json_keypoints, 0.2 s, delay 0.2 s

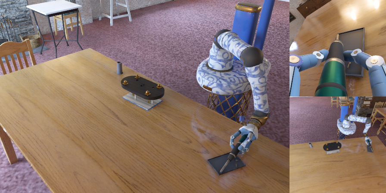R 430 363 51, 95 5 -32, -25 -53 -81, 21, tips 0 -25 145, 16 8 145, -12 5 146. Base. Camera 1382 713 933, -59 -60 -54, -72 70 0
{"arm": {"points": [316.6, 357.2, 89.3, 435.3, 373.8, 67.9, 425.3, 352.3, 34.6], "thumb": [0.0, -24.9, 145.2], "index": [15.8, 8.2, 145.1], "middle": [-11.6, 4.8, 145.8]}, "base": [0.0, 0.0, 0.000]}

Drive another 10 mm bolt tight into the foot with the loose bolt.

{"arm": {"points": [319.7, 349.6, 90.5, 433.8, 370.8, 57.3, 432.2, 347.2, 46.9], "thumb": [2.0, 7.9, 126.3], "index": [-13.2, -19.8, 116.1], "middle": [7.9, -10.1, 130.9]}, "base": [0.1, 0.0, 0.000]}
